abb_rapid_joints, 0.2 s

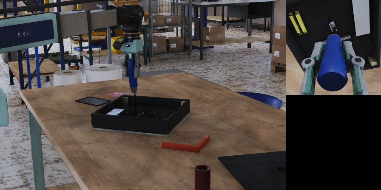R joints -25 92 114 114 0 -93 -10, 669 284 211, -2 0 -100, -57 82 1, 31. Torso joints 685. Base. Camera 16 -1396 583, 37 90 -25, 92 -39 -2
MoveAbsJ [-24.6,92.0,113.7,113.7,-0.1,-93.2,-10.2], vmax, fine, tool0;
g_MoveTo 31.1;
Set_torso [685.0];
Set_base [0.0,0.0,0.0];

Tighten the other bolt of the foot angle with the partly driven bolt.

MoveAbsJ [-24.2,91.9,107.2,107.2,0.2,-91.0,-18.1], vmax, fine, tool0;
g_MoveTo 21.5;
